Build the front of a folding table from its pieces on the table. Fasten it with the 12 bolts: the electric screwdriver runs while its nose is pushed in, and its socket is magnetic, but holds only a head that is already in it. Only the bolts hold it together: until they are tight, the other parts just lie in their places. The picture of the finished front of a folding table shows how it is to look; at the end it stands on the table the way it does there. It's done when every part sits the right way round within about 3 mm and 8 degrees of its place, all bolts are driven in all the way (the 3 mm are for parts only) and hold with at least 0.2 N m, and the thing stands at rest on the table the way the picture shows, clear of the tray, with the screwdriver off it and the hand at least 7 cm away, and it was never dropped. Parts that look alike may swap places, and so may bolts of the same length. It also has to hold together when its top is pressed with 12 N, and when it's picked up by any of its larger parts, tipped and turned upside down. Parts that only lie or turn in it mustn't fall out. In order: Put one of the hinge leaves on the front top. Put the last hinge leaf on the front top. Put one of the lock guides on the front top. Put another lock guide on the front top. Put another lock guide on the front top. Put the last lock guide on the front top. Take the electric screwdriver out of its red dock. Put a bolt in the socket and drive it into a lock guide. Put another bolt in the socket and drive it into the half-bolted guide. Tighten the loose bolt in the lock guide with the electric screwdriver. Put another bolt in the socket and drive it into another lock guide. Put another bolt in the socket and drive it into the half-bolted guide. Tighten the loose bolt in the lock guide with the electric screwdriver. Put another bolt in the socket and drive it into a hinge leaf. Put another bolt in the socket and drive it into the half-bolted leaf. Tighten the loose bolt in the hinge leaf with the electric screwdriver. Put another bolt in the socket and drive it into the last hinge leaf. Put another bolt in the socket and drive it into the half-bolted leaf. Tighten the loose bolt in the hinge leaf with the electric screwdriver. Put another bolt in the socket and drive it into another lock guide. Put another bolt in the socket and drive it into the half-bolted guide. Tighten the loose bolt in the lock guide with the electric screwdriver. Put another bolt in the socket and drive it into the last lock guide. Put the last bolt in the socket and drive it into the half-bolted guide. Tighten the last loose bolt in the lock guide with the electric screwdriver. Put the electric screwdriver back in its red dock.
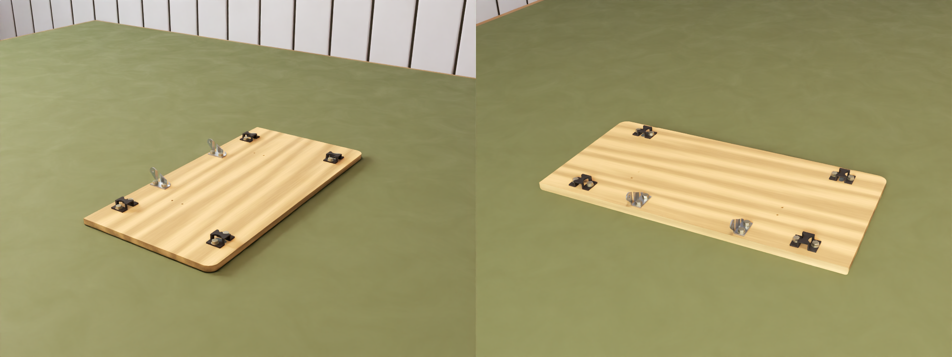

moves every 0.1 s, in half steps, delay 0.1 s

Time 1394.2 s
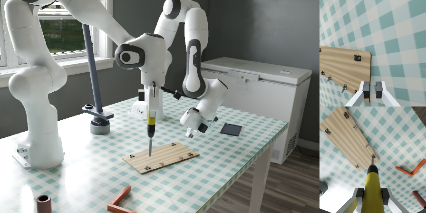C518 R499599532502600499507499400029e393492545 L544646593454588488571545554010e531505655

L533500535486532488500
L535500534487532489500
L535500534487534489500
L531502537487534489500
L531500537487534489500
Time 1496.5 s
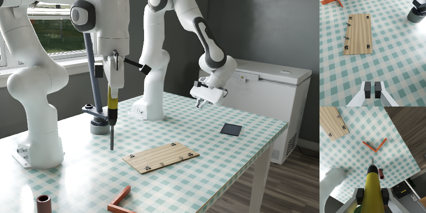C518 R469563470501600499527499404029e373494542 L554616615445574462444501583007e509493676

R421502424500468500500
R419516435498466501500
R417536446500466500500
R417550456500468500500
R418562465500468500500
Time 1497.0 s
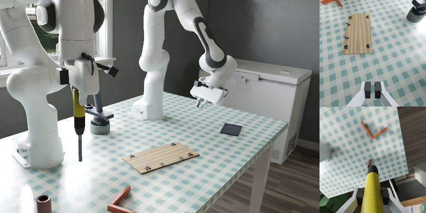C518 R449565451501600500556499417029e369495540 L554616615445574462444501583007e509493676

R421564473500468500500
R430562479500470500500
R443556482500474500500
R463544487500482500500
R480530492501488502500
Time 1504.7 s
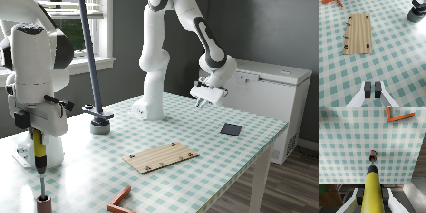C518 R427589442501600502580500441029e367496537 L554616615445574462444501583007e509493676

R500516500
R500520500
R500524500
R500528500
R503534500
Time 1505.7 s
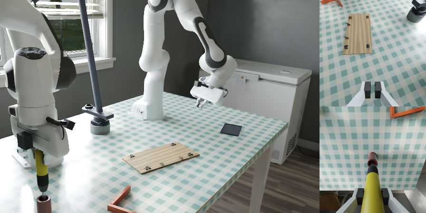C518 R427604442501600502580500441029e375494531 L554616615445574462444501583007e509493676

R500520500
R499516498
R500510500
R500506500
hold
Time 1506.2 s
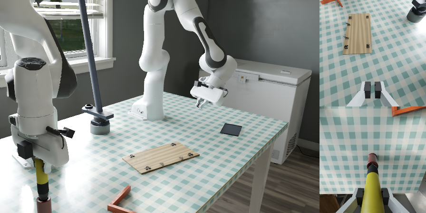C518 R427610442502600501580499441029e379494528 L554616615445574462444501583007e509493676

hold
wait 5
R500500500
R500502500
R500506500
R500508500
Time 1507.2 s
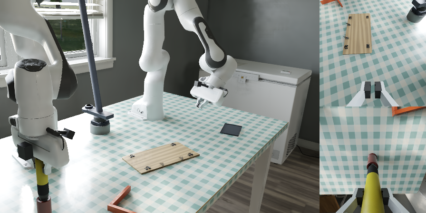C518 R427610442502600501580499441029e380494528 L554616615445574462444501583007e509493676

R498506501
hold
hold
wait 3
R502500499500500500527
hold
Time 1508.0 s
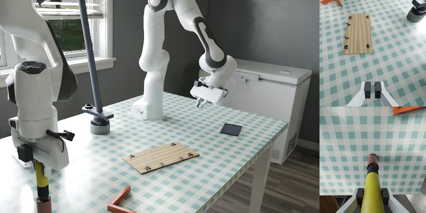C518 R426612442502600501580499441029e381494527 L554616615445574462444501583007e509493676

R500500500
hold
hold
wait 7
R500498500
R500496500
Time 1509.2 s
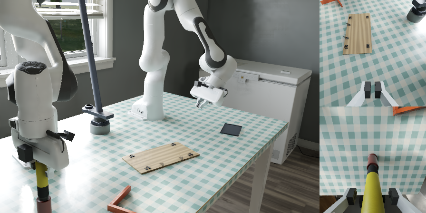C518 R427612442502600501580499441056e381494527 L554616615445574462444501583007e509493676

R500490500
R500484500
R500476500
R499472498
R499468498
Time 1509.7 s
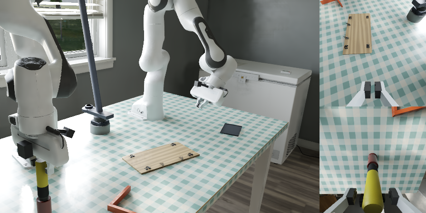C518 R427609442502600501580499441056e378494529 L554616615445574462444501583007e509493676

R500464497
R502456499
R500448500
R497440500
R499436498
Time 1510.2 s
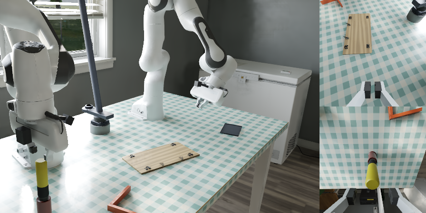C518 R426598442502600501580499441056e371495534 L554616615445574462444501583007e509493676

R499442498
R499458498
R499476498
R500486500
R500492500
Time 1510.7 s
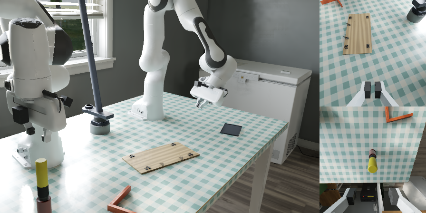C518 R426585441502600501580499441056e366496538 L554616615445574462444501583007e509493676

hold
hold
hold
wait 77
L500500500500500500540
L502500499500500500540
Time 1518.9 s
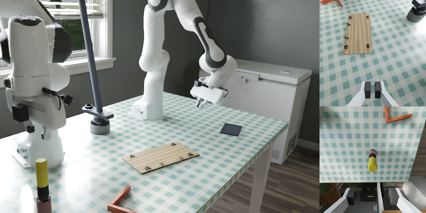C518 R426584441502600501581499441056e366496538 L554616615445574462444501583007e509493676

L502500499500500500540
L500500500500500500539
hold
hold
hold
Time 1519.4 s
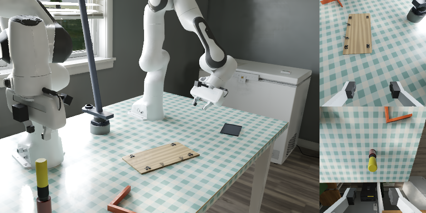C518 R426584441502600501581499441056e366496538 L554616615445574462444501583060e509493676

hold
hold
hold
hold
hold
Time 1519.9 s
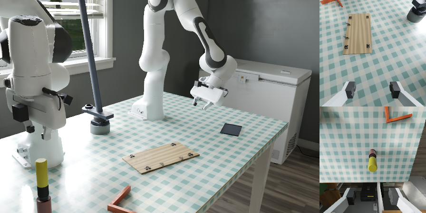C518 R426584441502600501581499441056e366496538 L554616615445574462444501583060e509493676

hold
hold
hold
hold
hold
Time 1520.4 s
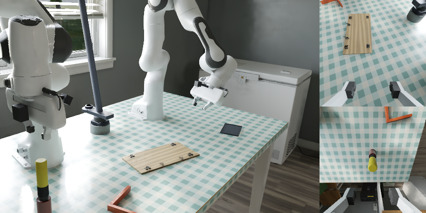C518 R426584441502600501581499441056e366496538 L554616615445574462444501583060e509493676

done
